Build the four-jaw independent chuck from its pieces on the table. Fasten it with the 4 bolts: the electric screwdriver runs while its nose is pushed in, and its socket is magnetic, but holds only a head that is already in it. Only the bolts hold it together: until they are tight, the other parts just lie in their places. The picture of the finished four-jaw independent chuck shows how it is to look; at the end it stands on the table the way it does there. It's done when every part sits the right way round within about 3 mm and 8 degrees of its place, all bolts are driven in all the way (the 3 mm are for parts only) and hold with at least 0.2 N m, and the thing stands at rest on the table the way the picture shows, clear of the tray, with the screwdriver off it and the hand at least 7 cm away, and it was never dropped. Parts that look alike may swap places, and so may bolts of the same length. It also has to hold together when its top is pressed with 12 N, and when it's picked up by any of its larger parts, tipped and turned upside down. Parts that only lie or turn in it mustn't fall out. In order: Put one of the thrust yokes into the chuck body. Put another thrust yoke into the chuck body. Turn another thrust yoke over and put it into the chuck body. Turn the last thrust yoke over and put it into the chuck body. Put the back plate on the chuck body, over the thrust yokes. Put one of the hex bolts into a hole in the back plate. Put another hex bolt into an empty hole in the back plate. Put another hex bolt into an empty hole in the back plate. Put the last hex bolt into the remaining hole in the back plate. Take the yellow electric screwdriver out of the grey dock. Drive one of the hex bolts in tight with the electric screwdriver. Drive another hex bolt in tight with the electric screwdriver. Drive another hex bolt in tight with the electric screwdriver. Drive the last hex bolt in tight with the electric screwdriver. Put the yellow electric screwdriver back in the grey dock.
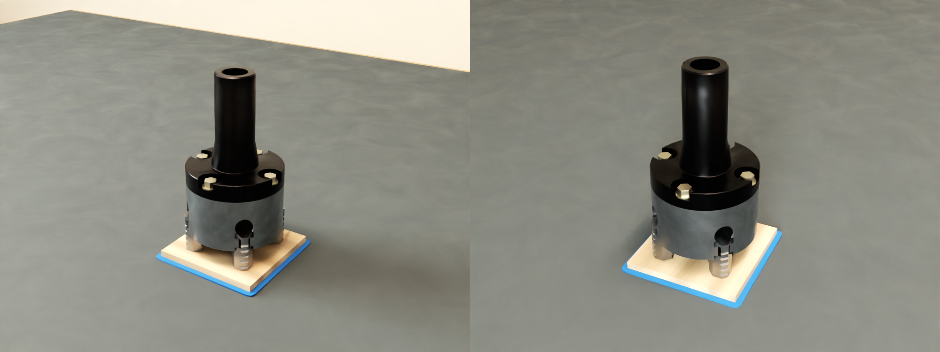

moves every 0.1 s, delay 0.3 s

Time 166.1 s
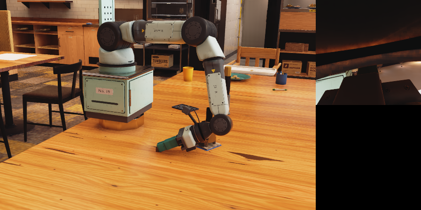C516 R501622543411542514484500401004e536524566

hold
hold
hold
hold
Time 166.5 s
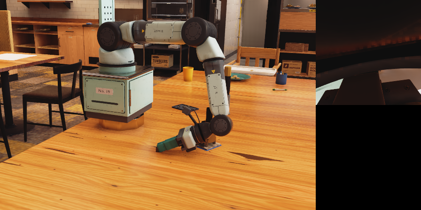C516 R501622543410542514484500401004e536524566

hold
R500500500500500500516
hold
hold
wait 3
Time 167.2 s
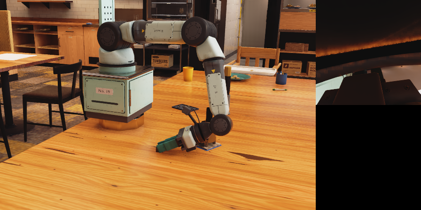C516 R501622543410542514484500401020e536524566

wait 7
R500500500500500499500
R500500500500500497500
R499500500499500494500
R499500501498500490500
R499500501498500487500
R499500500497500485500
